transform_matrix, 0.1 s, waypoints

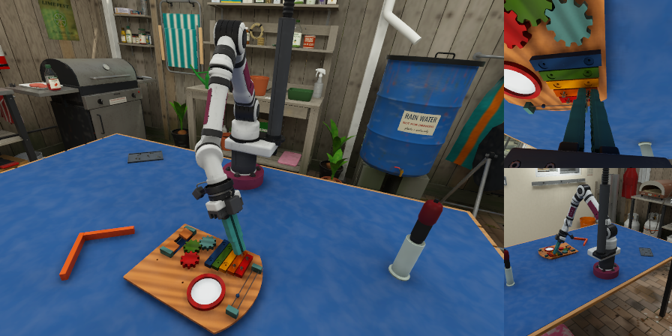R 392 146 45, 15 42 -90, -95 32 -1, 6. Camera 786 292 485, -85 -28 -46, -34 94 7
matrix: -0.285 -0.947 0.151 0.392 -0.849 0.322 0.418 0.146 -0.444 -0.009 -0.896 0.045; gripper: 0.006

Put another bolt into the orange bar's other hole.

matrix: -0.289 -0.946 0.148 0.392 -0.851 0.324 0.413 0.146 -0.438 -0.007 -0.899 0.044; gripper: 0.000
